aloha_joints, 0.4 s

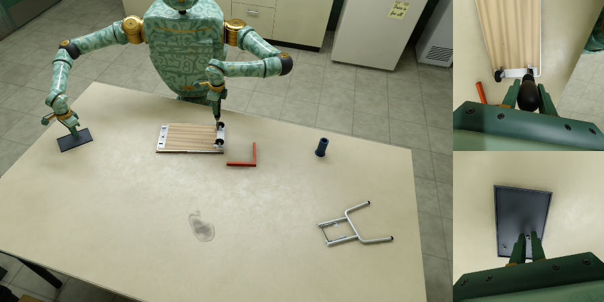R joints 73 74 -74 84 -124 92 20, 484 -512 781, -1 0 -100, -60 -80 0, 12. L joints 100 45 -84 124 130 -116 11, 426 167 916, -1 -1 -100, -96 26 0, 34. Torso joints 231. Base. Camera 1477 246 1854, -65 -2 -76, -4 100 1
[1.746, 0.792, -1.462, 2.156, 2.265, -2.022, 0.199, 0.31, 1.278, 1.286, -1.294, 1.469, -2.166, 1.602, 0.342, 0.11, 0.231, 0.000, 0.000, 0.000]

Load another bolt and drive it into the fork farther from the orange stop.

[1.747, 0.792, -1.461, 2.157, 2.264, -2.022, 0.200, 0.22, 1.297, 1.326, -1.286, 1.546, -2.177, 1.643, 0.362, 0.18, 0.232, 0.000, 0.000, 0.000]
